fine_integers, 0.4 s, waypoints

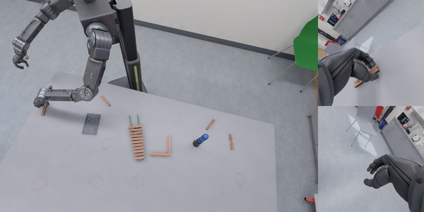R 651 -158 82, -1 -1 -100, 100 5 -1, 22, tips 12 22 104, 19 57 106, 5 56 106, -8 33 55, -18 32 50. L 590 159 14, 1 -1 -100, -92 39 -1, 22, tips 13 -21 105, 21 -55 106, 5 -55 106, -8 -36 48, -18 -34 44. Base. Camera 76 900 1137, -20 -35 -92, -92 38 5
65051,-15768,8236,-21653,-22712,199,2167,1248,2217,10438,1943,5651,10567,531,5638,10565,-849,3349,5535,-1795,3248,5025,58966,15900,1429,17393,-26152,168,2227,1270,-2051,10516,2055,-5545,10562,525,-5530,10596,-834,-3556,4806,-1806,-3429,4353,0,0,0

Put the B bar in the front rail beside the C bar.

65048,-15758,8240,-21653,-22710,192,2189,1275,2285,10453,1942,5668,10571,529,5632,10567,-850,3344,5538,-1793,3248,5033,58963,15909,1441,17399,-26158,168,2935,1281,-1569,10450,1954,-6232,10563,526,-6312,10580,-836,-3366,5451,-1812,-3236,5002,-6,-4,0
